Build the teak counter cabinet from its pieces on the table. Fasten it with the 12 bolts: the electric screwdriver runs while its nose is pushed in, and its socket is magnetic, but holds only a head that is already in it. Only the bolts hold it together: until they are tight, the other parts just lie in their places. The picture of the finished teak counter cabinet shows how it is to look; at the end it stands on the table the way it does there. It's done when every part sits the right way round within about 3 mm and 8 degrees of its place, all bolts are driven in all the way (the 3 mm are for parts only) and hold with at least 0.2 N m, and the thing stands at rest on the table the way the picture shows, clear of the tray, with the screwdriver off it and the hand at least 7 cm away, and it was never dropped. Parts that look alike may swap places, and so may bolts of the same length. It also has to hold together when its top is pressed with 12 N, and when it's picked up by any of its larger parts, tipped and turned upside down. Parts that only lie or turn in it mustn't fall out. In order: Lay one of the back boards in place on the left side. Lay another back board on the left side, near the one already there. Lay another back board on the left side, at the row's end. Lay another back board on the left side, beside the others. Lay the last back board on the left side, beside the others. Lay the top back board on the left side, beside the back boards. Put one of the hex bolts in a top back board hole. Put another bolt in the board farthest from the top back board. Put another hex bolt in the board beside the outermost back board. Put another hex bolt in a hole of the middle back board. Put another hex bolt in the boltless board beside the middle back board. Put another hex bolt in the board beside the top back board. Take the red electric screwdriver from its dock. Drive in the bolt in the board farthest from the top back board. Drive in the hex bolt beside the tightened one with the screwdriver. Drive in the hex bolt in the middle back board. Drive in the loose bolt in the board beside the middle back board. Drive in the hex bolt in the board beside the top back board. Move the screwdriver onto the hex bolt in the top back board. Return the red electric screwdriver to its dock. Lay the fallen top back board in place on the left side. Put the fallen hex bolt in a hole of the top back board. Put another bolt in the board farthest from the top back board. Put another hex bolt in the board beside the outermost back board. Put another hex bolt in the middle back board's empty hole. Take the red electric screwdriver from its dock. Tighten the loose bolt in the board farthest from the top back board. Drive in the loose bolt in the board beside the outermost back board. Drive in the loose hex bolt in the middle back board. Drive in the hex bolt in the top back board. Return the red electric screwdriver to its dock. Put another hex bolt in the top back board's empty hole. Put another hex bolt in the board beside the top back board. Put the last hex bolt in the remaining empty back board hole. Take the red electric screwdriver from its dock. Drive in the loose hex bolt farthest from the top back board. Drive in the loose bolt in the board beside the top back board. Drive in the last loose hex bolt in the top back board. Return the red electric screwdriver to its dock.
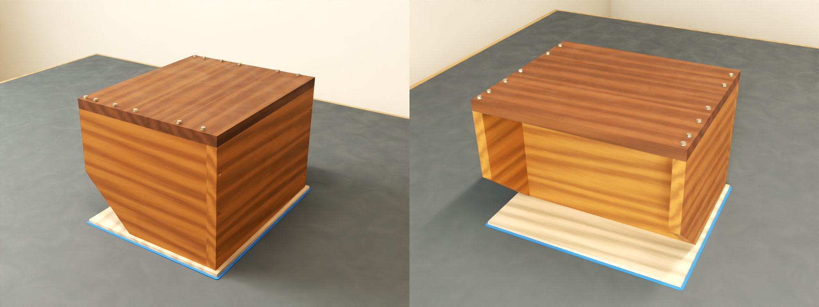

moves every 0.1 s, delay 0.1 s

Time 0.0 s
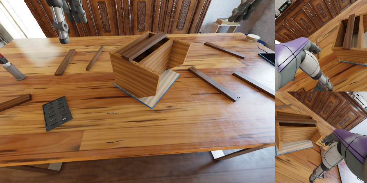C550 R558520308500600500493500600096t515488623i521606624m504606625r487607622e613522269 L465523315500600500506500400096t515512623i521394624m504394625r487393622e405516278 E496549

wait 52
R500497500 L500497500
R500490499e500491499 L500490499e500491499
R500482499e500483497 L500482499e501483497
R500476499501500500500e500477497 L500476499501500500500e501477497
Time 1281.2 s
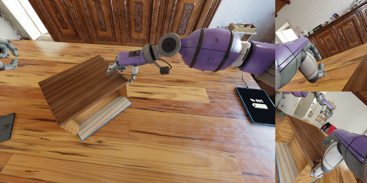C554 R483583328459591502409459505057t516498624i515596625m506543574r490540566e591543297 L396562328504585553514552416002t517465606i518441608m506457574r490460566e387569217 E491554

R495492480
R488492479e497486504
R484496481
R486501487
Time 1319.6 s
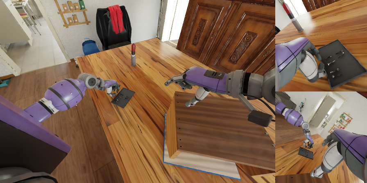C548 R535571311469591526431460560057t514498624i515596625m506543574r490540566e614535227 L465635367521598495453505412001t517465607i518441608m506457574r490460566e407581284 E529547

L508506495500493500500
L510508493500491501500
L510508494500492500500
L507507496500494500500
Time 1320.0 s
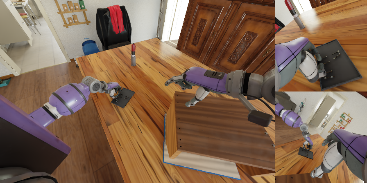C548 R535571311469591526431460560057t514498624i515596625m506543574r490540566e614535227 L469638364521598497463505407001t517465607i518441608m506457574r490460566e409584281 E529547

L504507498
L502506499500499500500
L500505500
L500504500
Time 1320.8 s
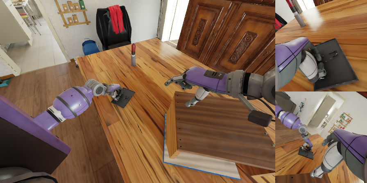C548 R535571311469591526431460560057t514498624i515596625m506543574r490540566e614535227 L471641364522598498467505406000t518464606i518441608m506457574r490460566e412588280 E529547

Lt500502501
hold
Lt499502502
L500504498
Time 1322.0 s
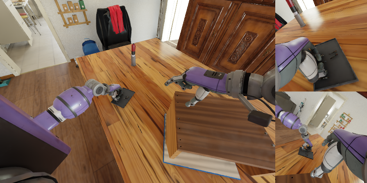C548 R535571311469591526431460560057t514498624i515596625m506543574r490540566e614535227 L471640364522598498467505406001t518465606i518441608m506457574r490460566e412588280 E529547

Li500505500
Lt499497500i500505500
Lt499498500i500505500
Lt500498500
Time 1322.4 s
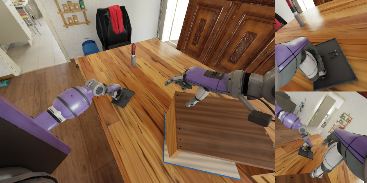C548 R535571311469591526431460560057t514498624i515596625m506543574r490540566e614535227 L471641364522598498467505406000t518461606i519446608m506457574r490460566e412588280 E529547

Lt500497501
Lt500501500i500501500
Lt500499499i500502499m500499498r500499498
Lm500500497r500500497
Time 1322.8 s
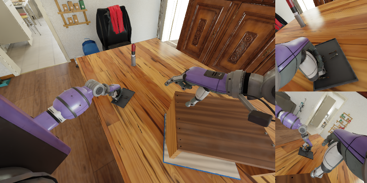C548 R535571311469591526431460560057t514498624i515596625m506543574r490540566e614535227 L471641364522598498467506406000t518460606i519447608m506457574r490460566e412588279 E529547

Lt500498499i500503498m500500497
Lm500500497r500500497
Lm500500497
L499503499i500502499r500499498
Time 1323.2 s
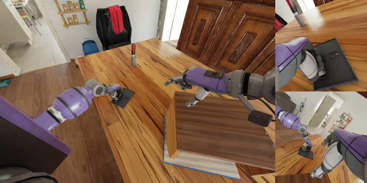C548 R535571311469591526431460560057t514498624i515596625m506543574r490540566e614535227 L471641364522598498467506406000t518461606i519448607m506457570r490460562e412588279 E529547

L499501499i500502500m500500499
L499497499t500499500
L500492499m500500501r500500501
L500486500i500501499
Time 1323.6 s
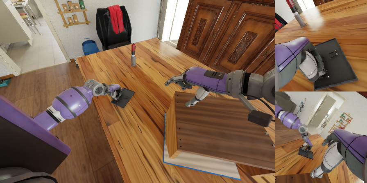C548 R535571311469591526431460560057t514498624i515596625m506543574r490540566e614535227 L471639364522598498467505406000t517461606i519448608m506457568r490459561e411587279 E529547

L500481500
L500482500
L500486501m500500501r500500501
L500491501
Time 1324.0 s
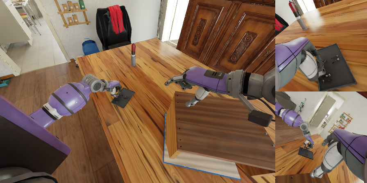C548 R535570311469591526431460560057t514498624i515596625m506543574r490540566e614535227 L471632364522598498467505406000t518461606i519448608m506457569r490459561e409585280 E529547

hold
hold
hold
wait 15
Li500501500
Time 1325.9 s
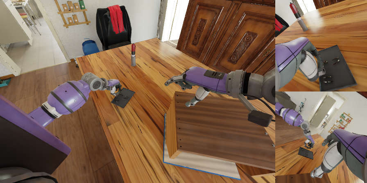C548 R535571311469591526431460560057t514498624i515596625m506543574r490540566e614535227 L471631364522598498467505406000t518461606i519448608m506457570r490459562e409584281 E529547

hold
hold
hold
hold
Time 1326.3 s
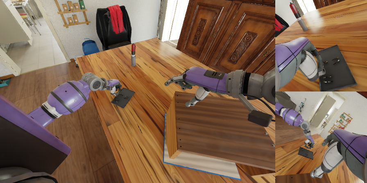C548 R535571311469591526431460560057t514498624i515596625m506543574r490540566e614535227 L471631364522598498467505406000t518461606i519448608m506457570r490459562e409584281 E529547

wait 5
L501499499501501500500
L502498498501503500500
L503497497502505500500
L505496496502507499500
L507495494503509499500
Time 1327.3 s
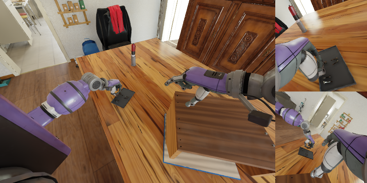C548 R535571311469591526431460560057t514498624i515596625m506543574r490540566e614535227 L471630363522598499463507407000t518461606i519448608m506457570r490459562e408584280 E529547

L508493493504511499500
L510492492505513499500
L511491492506515499500
L512490491507516499500
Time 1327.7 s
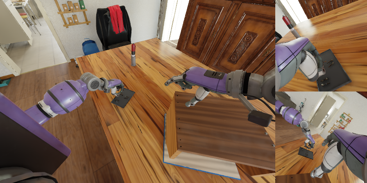C548 R535571311469591526431460560057t514498624i515596625m506543574r490540566e614535227 L475627360523597501449513415000t518461606i519448608m506457570r490459562e406581281 E529547

L512489491507516499500
L513489491507515499500
L513489491508516499500
L513489491508515498500
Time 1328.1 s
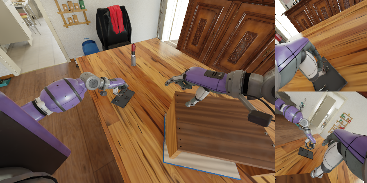C548 R535571311469591526431460560057t514498624i515596625m506543574r490540566e614535227 L481622357524597506431522431000t518461606i519448608m506457570r490459562e403577282 E529547

Rt501505500i500494499 L513489491509515498500
Rt501508498i500488491 L514489491509515498500
R501501502499500501500t500511491i500486486 L514489492509514498500
R504502505498500502500t500512484i501489485 L515488491510514499500
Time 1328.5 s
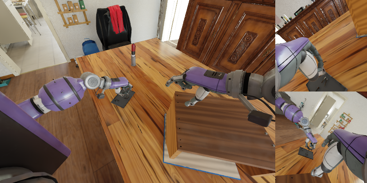C548 R535571311469591526431460560045t515504623i515585620m506543574r490540566e614535228 L488617353530594514417533456000t518461606i519448608m506457570r490459562e402575283 E529547

R506503508497500503500t501510485i502490491 L515488491510515499500
R509504512496500504500t501510490i501490496 L516487491511514498500
R512507517494499505500t501511496i501491499 L516487491511514498500
R516509522492499507500t501510499i501489500 L517487490511514498500
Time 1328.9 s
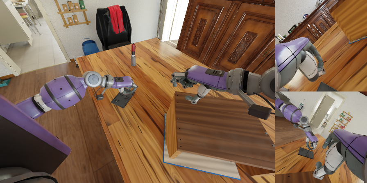C548 R537572314465591522433459562026t516517608i517573608m506543574r490540566e613538229 L494612349534591522411539477000t518461606i519448608m506457570r490459562e402575284 E529547

R518510525491500508500t501510500i501489500 L517487490512513498500
R520511527490500508500i501495500 L516487491512512498500
R520510527490500509500i501496500e486511523 L516487491512511498500
R519510526491500509500t500506499 L518487491512511497500
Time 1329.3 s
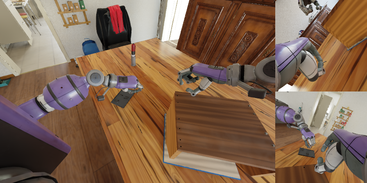C548 R545576324455589509436461566008t517529607i518562608m506543574r490540566e609546236 L501606346542586530410543503000t518461606i519448608m506457570r490459562e404577285 E529547

R517509524492500507500t500495499i500497499m500501500 L519486490513512497500
R514508520493500505500t500496499m500501499r500500499 L519485490514511498500
R512506516494500504500t500496500i500498499 L519485490514510498500
R509504511496500503500m500500499r500500498 L519485490514510497500
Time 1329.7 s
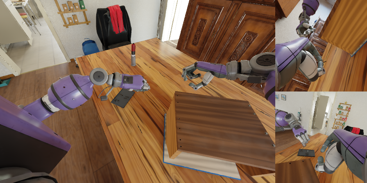C548 R552579334444583497441462571008t517528606i518560608m506544573r490540566e601549247 L509599342550577539414543526000t518461606i519448608m506457570r490459562e408579286 E529547

R505503507498501502500 L520485490514509497500
R502502504m500500499 L521485490515508497500
R501501501500500500500 L521484490515508497500
R501500500 L520484490515507498500
